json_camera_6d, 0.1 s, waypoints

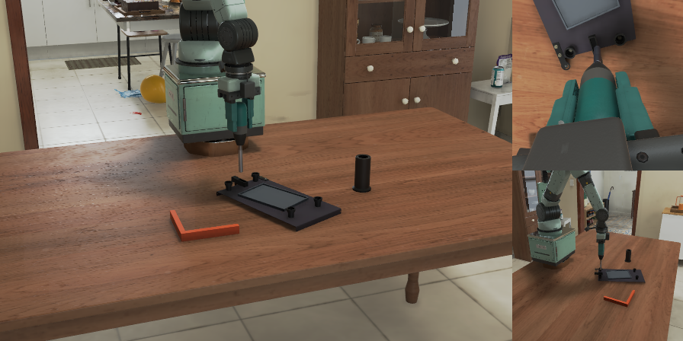R -41 -115 1752, 1 94 35, -80 22 -56, 37. Camera 685, -1 -94 -35
{"arm": {"position": [-0.041, -0.115, 1.752], "rotation": [0.600, 0.276, -0.751, -0.800, 0.221, -0.558], "gripper": 0.037}}

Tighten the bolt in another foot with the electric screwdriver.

{"arm": {"position": [-0.068, -0.096, 1.730], "rotation": [0.598, 0.276, -0.752, -0.801, 0.218, -0.557], "gripper": 0.000}}
